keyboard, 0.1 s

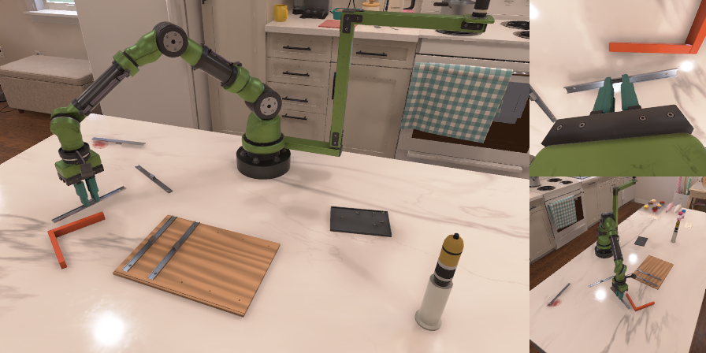R -466 594 821, 0 100 0, -67 0 -74, 17. Camera 632, 0 54 84, 100 1 0

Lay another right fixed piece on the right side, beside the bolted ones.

> d10 r3 s10 q7 x17
